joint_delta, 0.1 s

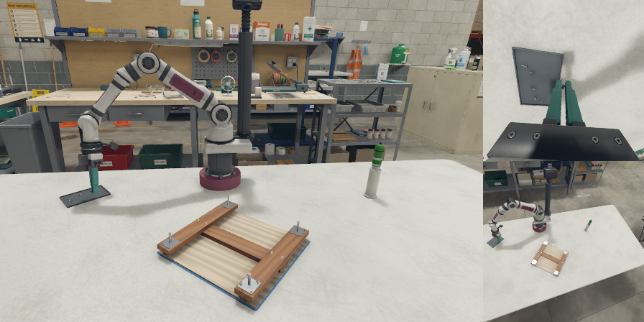R joints 81 48 91 1 45 -52, 109 -453 799, 15 -4 -99, 76 64 9, 6. Camera 1093 -66 1278, -92 13 -36, 13 99 2

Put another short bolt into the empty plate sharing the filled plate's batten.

R468477543554530511494
